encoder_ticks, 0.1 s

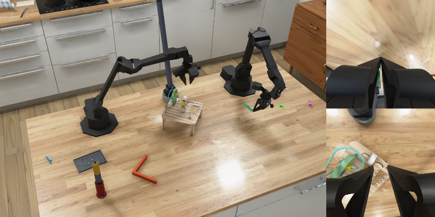R joints 79 30 50 -1 94 78, 163 38 212, 4 11 -99, -1 99 10, 25. L joints 3 11 112 30 76 35, 369 356 76, -29 -46 -84, 71 -69 14, 0. Camera 1589 -671 1310, -73 28 -63, 37 93 -1
2947,2386,2612,2036,3121,2937,25,2083,2174,3323,2384,2914,2441,0

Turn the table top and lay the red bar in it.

2943,2418,2578,2067,3084,2812,25,2133,2168,3341,2422,2965,2608,0
